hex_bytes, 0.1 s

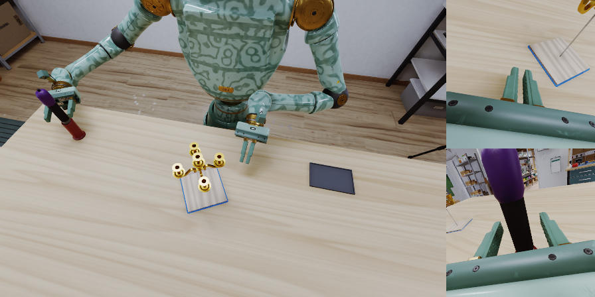R -572 560 526, 29 1 -96, -96 0 -29, 62. L 77 631 391, -26 50 -83, -95 0 31, 10. Base. Camera 690, 0 82 57, 100 0 0

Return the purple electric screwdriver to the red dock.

80B80A7648008008006F4800800800800800800E93800800800
